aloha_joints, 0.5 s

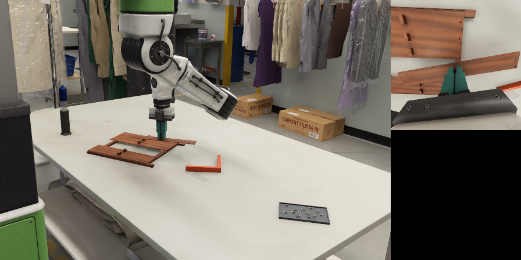R joints 0 56 -82 89 -124 96 47, 638 367 79, 0 0 -100, 61 -79 0, 7. Torso joints 448. Base. Camera -298 -953 644, 61 72 -32, 77 -64 3
[0.002, 0.985, -1.431, 1.558, -2.163, 1.678, 0.821, 0.07, 0.448, 0.000, 0.000, 0.000]

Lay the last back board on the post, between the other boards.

[-0.265, 0.939, -1.377, 1.495, -2.220, 1.683, 1.174, 0.05, 0.448, 0.000, 0.000, 0.000]
